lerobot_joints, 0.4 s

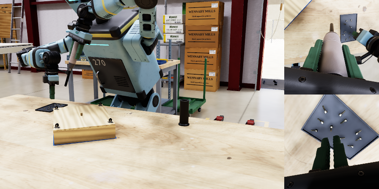R joints 99 42 -83 132 70 -97 111, 372 -154 818, 6 -3 -100, 39 92 -1, 8. L joints -12 147 70 129 117 -57 87, 374 57 1050, 18 -29 -94, -3 -96 29, 34. Torso joints 368. Base. Camera 1254 1145 1168, -77 -60 -22, -61 79 -1
{"right_j1.pos": 98.9, "right_j2.pos": 42.3, "right_j3.pos": -82.9, "right_j4.pos": 132.2, "right_j5.pos": 70.2, "right_j6.pos": -96.6, "right_j7.pos": 110.6, "right_grip.pos": 7, "left_j1.pos": -12.1, "left_j2.pos": 146.8, "left_j3.pos": 69.9, "left_j4.pos": 128.6, "left_j5.pos": 117.4, "left_j6.pos": -56.5, "left_j7.pos": 86.8, "left_grip.pos": 31, "t1.pos": 368.3, "forward.pos": 0.0, "left.pos": 0.0, "turn_left.pos": 0.0}

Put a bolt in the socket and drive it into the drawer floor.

{"right_j1.pos": 98.3, "right_j2.pos": 42.5, "right_j3.pos": -82.9, "right_j4.pos": 131.8, "right_j5.pos": 68.7, "right_j6.pos": -97.5, "right_j7.pos": 125.6, "right_grip.pos": 8, "left_j1.pos": -11.6, "left_j2.pos": 146.7, "left_j3.pos": 70.4, "left_j4.pos": 128.4, "left_j5.pos": 118.0, "left_j6.pos": -57.0, "left_j7.pos": 86.5, "left_grip.pos": 1, "t1.pos": 365.1, "forward.pos": 0.0, "left.pos": 0.0, "turn_left.pos": 0.0}
